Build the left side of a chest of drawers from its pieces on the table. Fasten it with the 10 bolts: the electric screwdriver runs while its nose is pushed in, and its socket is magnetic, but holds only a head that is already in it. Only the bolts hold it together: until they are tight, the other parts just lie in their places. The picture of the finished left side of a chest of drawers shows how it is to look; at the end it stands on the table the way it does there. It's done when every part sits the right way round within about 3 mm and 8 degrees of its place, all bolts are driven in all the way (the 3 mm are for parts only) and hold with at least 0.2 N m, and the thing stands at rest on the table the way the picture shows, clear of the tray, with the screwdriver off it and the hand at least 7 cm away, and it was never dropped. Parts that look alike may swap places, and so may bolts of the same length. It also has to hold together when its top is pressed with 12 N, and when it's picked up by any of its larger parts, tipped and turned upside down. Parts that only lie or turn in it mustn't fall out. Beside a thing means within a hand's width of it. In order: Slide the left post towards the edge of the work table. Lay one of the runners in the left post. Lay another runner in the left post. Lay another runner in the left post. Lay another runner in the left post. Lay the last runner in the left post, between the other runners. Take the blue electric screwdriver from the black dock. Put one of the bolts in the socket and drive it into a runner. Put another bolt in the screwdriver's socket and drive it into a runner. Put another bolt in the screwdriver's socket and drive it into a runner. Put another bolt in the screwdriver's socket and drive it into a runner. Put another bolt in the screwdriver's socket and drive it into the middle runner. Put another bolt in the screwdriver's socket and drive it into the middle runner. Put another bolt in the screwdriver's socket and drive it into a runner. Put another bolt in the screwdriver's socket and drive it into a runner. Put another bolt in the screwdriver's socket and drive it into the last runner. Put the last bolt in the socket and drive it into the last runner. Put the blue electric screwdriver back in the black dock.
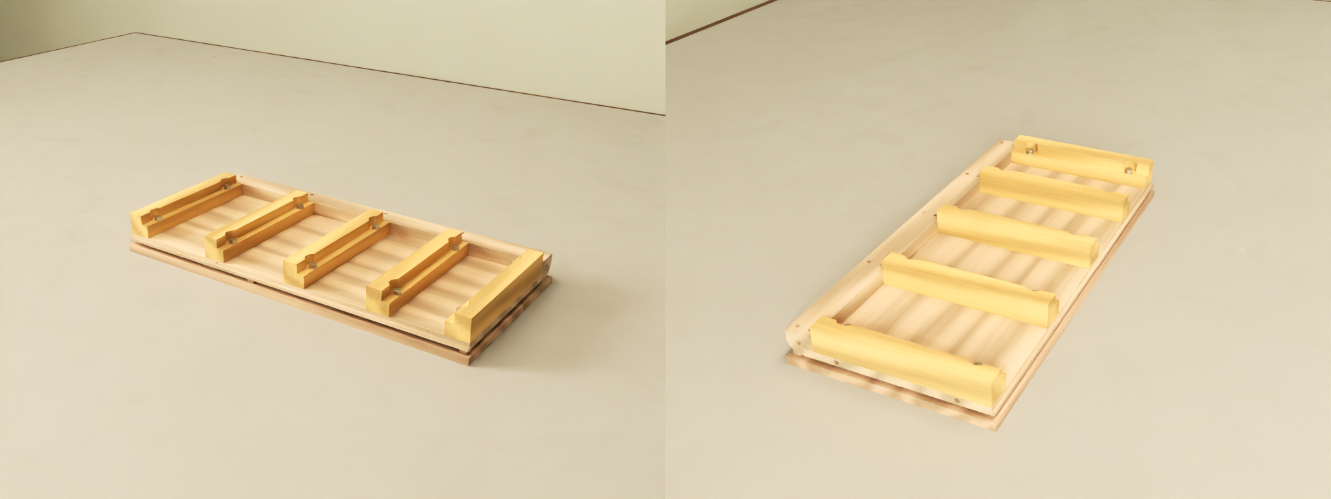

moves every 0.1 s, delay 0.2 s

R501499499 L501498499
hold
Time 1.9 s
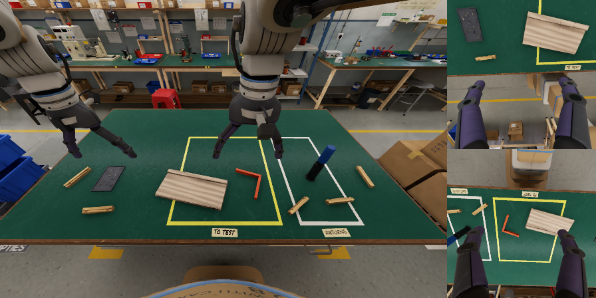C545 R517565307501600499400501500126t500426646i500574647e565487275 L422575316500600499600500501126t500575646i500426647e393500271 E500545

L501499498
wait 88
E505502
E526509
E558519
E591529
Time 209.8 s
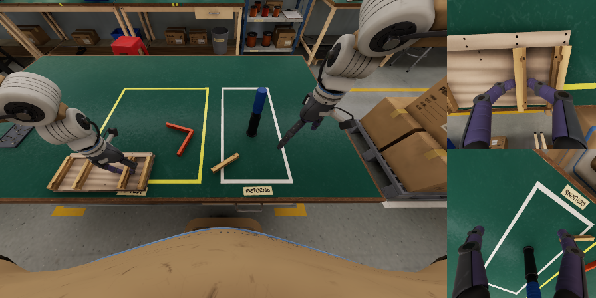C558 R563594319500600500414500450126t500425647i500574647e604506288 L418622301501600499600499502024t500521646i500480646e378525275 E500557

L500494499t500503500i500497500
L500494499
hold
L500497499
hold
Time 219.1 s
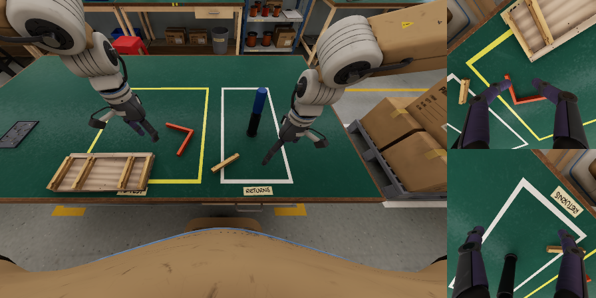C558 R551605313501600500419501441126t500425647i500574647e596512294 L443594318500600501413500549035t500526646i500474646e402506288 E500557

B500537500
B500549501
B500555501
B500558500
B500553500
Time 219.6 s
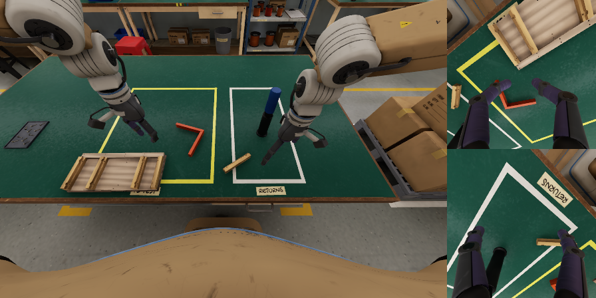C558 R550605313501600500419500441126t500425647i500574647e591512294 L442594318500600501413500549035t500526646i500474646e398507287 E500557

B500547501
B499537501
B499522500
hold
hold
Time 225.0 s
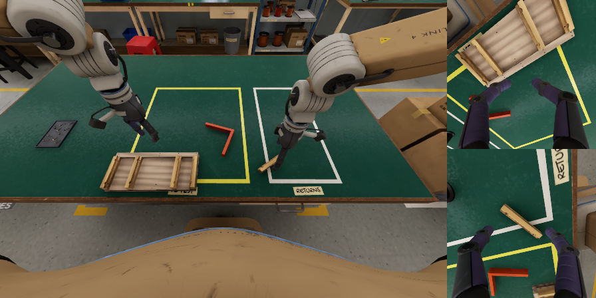C558 R550612313501600500481500402092t500442649i500551651e593514296 L443594318500600501413500549035t500526646i500474646e402507288 E500557

R499508499500470501500t500507499i500493498
R500508498500471501500t500508498i500493498
R500509498501473500500t500510498i500490498
R500510499501478500500t500511498i500489497
R499511499500484500500t500511499i500488498
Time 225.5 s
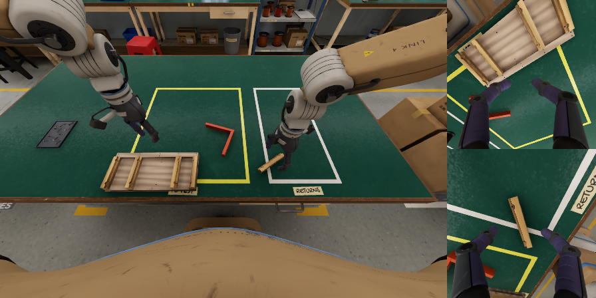C558 R549618312500600500537500407070t500454647i500541648e591516297 L443594318500600501413500549035t500526646i500474646e402507288 E500557

R499511499500489500500t500513499i500488498e493505503
R499510499500494500500t500512499i500488498
R500508499t500513498i500487497
R500506498t500511498i500487497
R500503499t500508499i500491499
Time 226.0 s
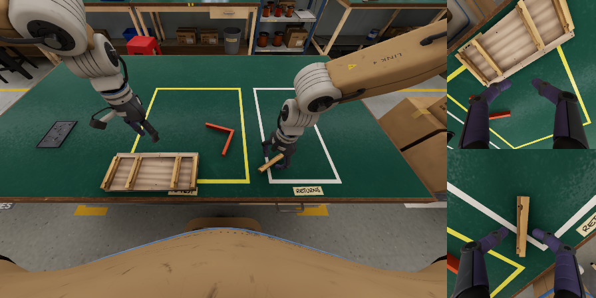C558 R548624312500600500557499418034t500472645i500523644e588520298 L443594318500600501413500549035t500526646i500474646e402507288 E500557

Rt500507499i500493499
Rt500507499i500493499
R501499499
Rt500507499i500491498
Ri500490497
Rt500508498
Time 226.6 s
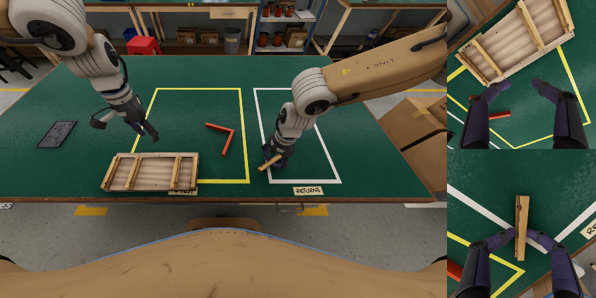C558 R548625312500600500557500418014t500483645i500513644e588520299 L443594318500600501413500549035t500526646i500474646e402507288 E500557

Ri500489497
Rt500509497
hold
Ri500489496
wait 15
Rt500508498
hold
hold
Rt500508497
hold
hold
hold
hold
hold
hold
hold
hold
R501499499
R501496499
R501491498
R500483498t500509497i500487495
R500477498i500490496
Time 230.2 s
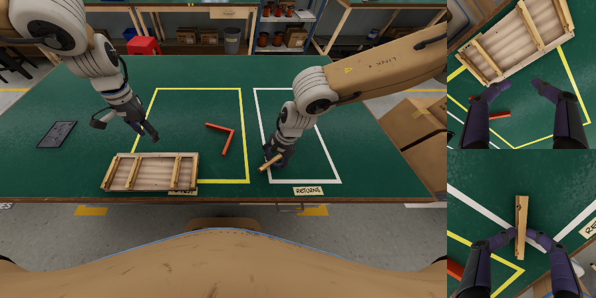C558 R549624312500600500557500418009t500485644i500511644e589519298 L443594318500600501413500549035t500526646i500474646e402507288 E500557

R500470499t500508498
R500467500i500490496
R501469500500500500500t500508497i500489496
R501474499t500509497
R501481499i500488495
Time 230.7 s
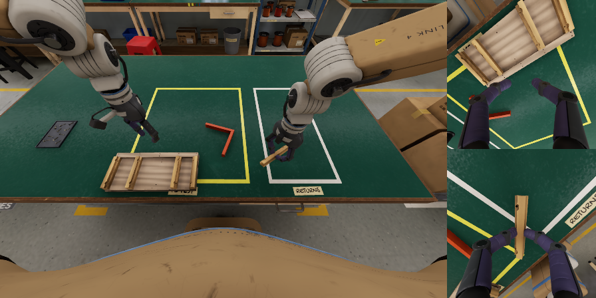C558 R549609312500600500557500418008t500486645i500511644e591509294 L443594318500600501413500549035t500526646i500474646e402507288 E500557

R500487499
Ri500487495
R500498499
hold
hold
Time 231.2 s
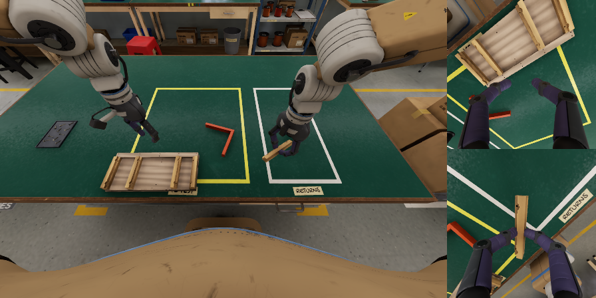C558 R549603312500600500557500418008t500486645i500511645e592506293 L443594318500600501413500549035t500526646i500474646e402507288 E500557

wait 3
B500504500
B500512500
B500523500
B500533500
B500542500
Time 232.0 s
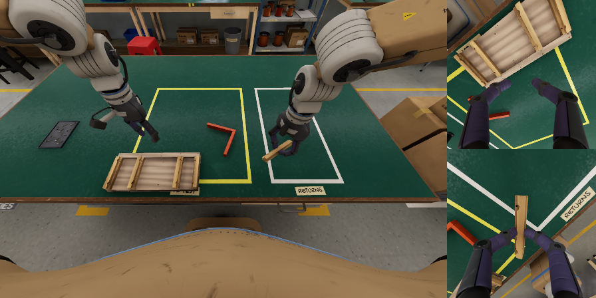C558 R548604312500600500557500418008t500486645i500511645e591506293 L443594318500600501413500549035t500526646i500474646e401507288 E500557

B500550500
Ri500487494 B500557499
B501564499
B501565500
B500566500
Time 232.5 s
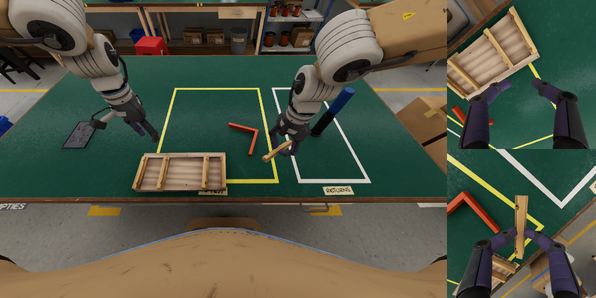C558 R548603312500600500557500418008t500486645i500510645e591506293 L443594318500600501413500549035t500526646i500474646e402507288 E500557

B500567500
B500562500
B500561500
B500554500
B500546500
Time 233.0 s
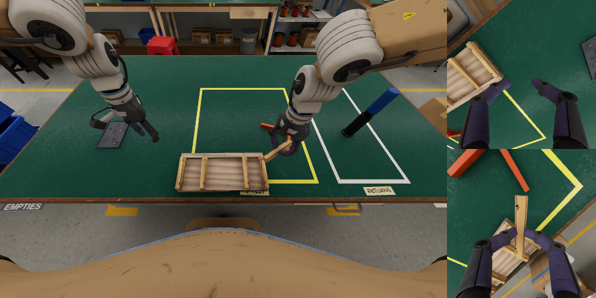C558 R549603312500600500557500418008t500486645i500510645e592506293 L443594318501600501413500549035t500526646i500474646e402507288 E500557

B500535500
B500525500
B500515500
hold
hold
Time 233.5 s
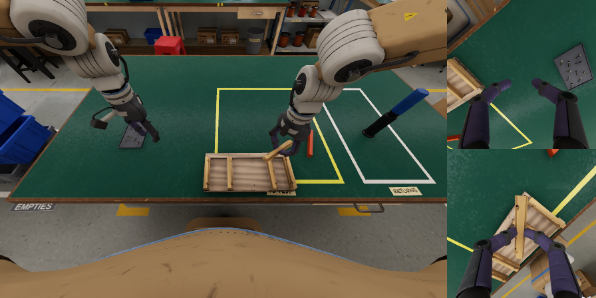C558 R549603312500600500557500418008t500486645i500510645e593506292 L444594318501600501413500549035t500526646i500474646e404506288 E500557

hold
hold
hold
hold
hold
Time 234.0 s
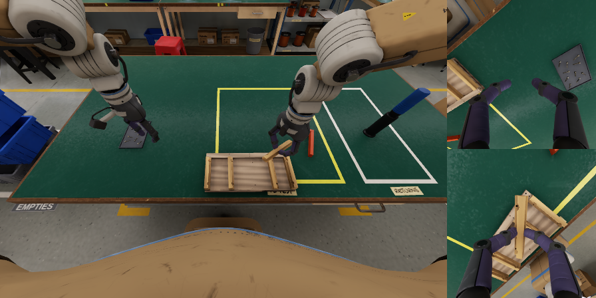C558 R549603312500600500557500418008t500486645i500510645e592506293 L443594318500600501413500549035t500526646i500474646e402507288 E500557

hold
hold
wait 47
R500497499
R500495499
R500492499500501500500
